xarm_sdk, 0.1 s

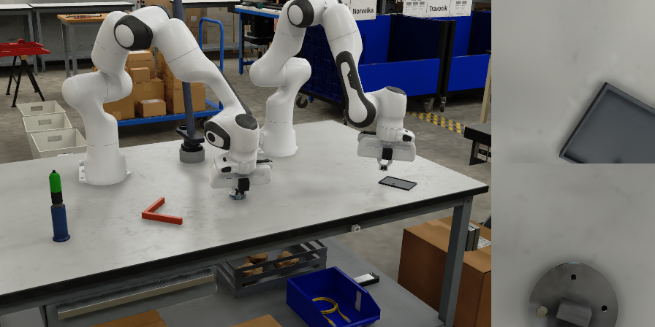R 443 -7 31, -32 8 -94, 21 98 1, 11. L 519 530 59, -4 -4 -100, 58 81 -5, 2. Camera 1992 -767 749, -84 42 -34, 45 89 1
right.set_servo_cartesian([442.7, -7.0, 31.0, 179.6, -19.1, 167.8])
right.set_gripper_position(119)
left.set_servo_cartesian([519.1, 530.4, 58.5, -177.0, -0.4, 144.7])
left.set_gripper_position(20)

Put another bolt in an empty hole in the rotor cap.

right.set_servo_cartesian([441.6, -6.1, 52.0, 180.1, -19.0, 166.7])
left.set_servo_cartesian([508.4, 487.4, 73.5, -171.3, 4.5, 139.9])
left.set_gripper_position(4)
